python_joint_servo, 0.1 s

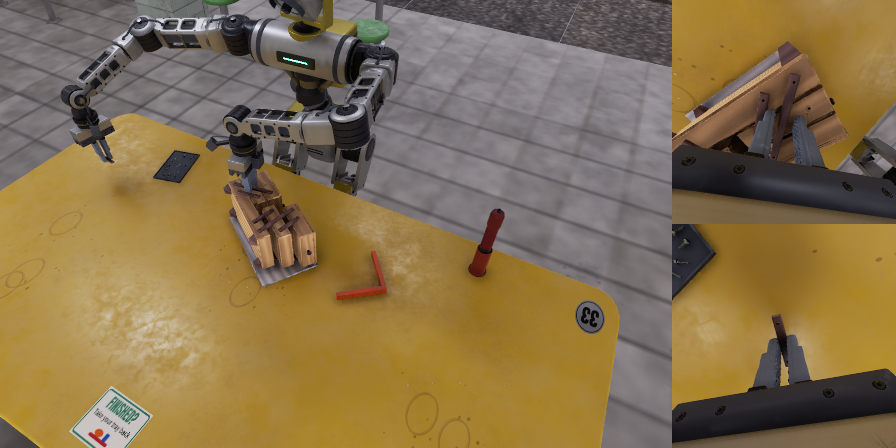R joints 74 79 -95 67 -78 70 -92, 385 -570 70, 2 11 -99, 97 -23 0, 10. L joints 93 12 -101 101 -89 80 6, 370 -17 149, 0 1 -100, -99 -12 -1, 23. Torso joints 404. Base. Camera 1130 603 1008, -62 -29 -73, -43 90 0
right.servo_j([1.289, 1.385, -1.658, 1.172, -1.354, 1.221, -1.605])
right.gripper.move(0.010)
left.servo_j([1.625, 0.211, -1.760, 1.771, -1.552, 1.390, 0.103])
left.gripper.move(0.023)
torso.move(0.404)
base.move(0.000, 0.000, 0.000)

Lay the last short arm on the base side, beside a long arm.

right.servo_j([1.317, 1.437, -1.606, 1.265, -1.237, 1.286, -1.414])
right.gripper.move(0.000)
left.servo_j([1.625, 0.213, -1.760, 1.771, -1.554, 1.389, 0.102])
left.gripper.move(0.022)
